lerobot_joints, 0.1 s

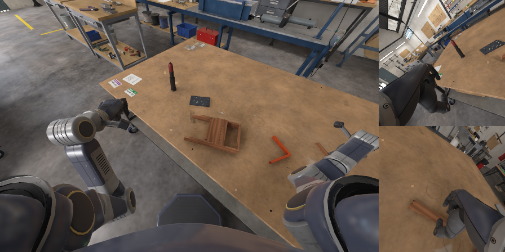R joints 60 49 3 41 -15 -55 22, 365 -770 39, 0 0 -100, 18 -98 0, 21, tips 17 22 106, 17 72 108, 6 44 74, -10 40 66, -21 39 60. L joints 31 16 -10 132 19 -92 -8, 449 266 254, 34 0 -94, -94 0 -34, 26, tips 16 -19 106, 16 -75 108, 6 -44 74, -10 -40 66, -21 -39 60. Torso joints 579. Base. Head 0 55. Camera 105 -2 669, 57 0 -82, 0 -100 0
{"right_j1.pos": 59.9, "right_j2.pos": 48.9, "right_j3.pos": 3.2, "right_j4.pos": 41.1, "right_j5.pos": -15.2, "right_j6.pos": -54.8, "right_j7.pos": 21.8, "right_grip.pos": 22, "right_thumb_x.pos": 16.7, "right_thumb_y.pos": 21.5, "right_thumb_z.pos": 106.2, "right_index_x.pos": 16.8, "right_index_y.pos": 72.1, "right_index_z.pos": 107.8, "right_middle_x.pos": 6.1, "right_middle_y.pos": 43.7, "right_middle_z.pos": 74.1, "right_ring_x.pos": -9.9, "right_ring_y.pos": 40.5, "right_ring_z.pos": 66.2, "right_little_x.pos": -21.0, "right_little_y.pos": 38.9, "right_little_z.pos": 59.7, "left_j1.pos": 30.7, "left_j2.pos": 16.2, "left_j3.pos": -10.4, "left_j4.pos": 132.3, "left_j5.pos": 19.1, "left_j6.pos": -92.0, "left_j7.pos": -8.4, "left_grip.pos": 27, "left_thumb_x.pos": 16.0, "left_thumb_y.pos": -18.6, "left_thumb_z.pos": 106.2, "left_index_x.pos": 16.2, "left_index_y.pos": -75.2, "left_index_z.pos": 107.7, "left_middle_x.pos": 6.3, "left_middle_y.pos": -43.7, "left_middle_z.pos": 74.3, "left_ring_x.pos": -10.1, "left_ring_y.pos": -39.8, "left_ring_z.pos": 66.2, "left_little_x.pos": -21.5, "left_little_y.pos": -39.4, "left_little_z.pos": 59.6, "t1.pos": 578.8, "forward.pos": 0.0, "left.pos": 0.0, "turn_left.pos": 0.0, "pan.pos": -0.1, "tilt.pos": 54.9}

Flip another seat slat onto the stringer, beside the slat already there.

{"right_j1.pos": 60.0, "right_j2.pos": 48.5, "right_j3.pos": 3.2, "right_j4.pos": 41.1, "right_j5.pos": -15.2, "right_j6.pos": -54.3, "right_j7.pos": 21.7, "right_grip.pos": 23, "right_thumb_x.pos": 16.7, "right_thumb_y.pos": 21.4, "right_thumb_z.pos": 106.2, "right_index_x.pos": 16.8, "right_index_y.pos": 72.1, "right_index_z.pos": 107.8, "right_middle_x.pos": 6.1, "right_middle_y.pos": 43.2, "right_middle_z.pos": 74.0, "right_ring_x.pos": -9.9, "right_ring_y.pos": 40.5, "right_ring_z.pos": 66.2, "right_little_x.pos": -20.8, "right_little_y.pos": 38.9, "right_little_z.pos": 59.8, "left_j1.pos": 30.7, "left_j2.pos": 16.2, "left_j3.pos": -10.4, "left_j4.pos": 132.3, "left_j5.pos": 19.1, "left_j6.pos": -92.0, "left_j7.pos": -8.4, "left_grip.pos": 27, "left_thumb_x.pos": 16.7, "left_thumb_y.pos": -18.1, "left_thumb_z.pos": 106.4, "left_index_x.pos": 16.1, "left_index_y.pos": -75.0, "left_index_z.pos": 107.7, "left_middle_x.pos": 6.3, "left_middle_y.pos": -43.7, "left_middle_z.pos": 73.7, "left_ring_x.pos": -10.1, "left_ring_y.pos": -39.9, "left_ring_z.pos": 66.3, "left_little_x.pos": -21.5, "left_little_y.pos": -38.8, "left_little_z.pos": 59.8, "t1.pos": 578.8, "forward.pos": 0.0, "left.pos": 0.0, "turn_left.pos": 0.0, "pan.pos": -0.1, "tilt.pos": 54.9}
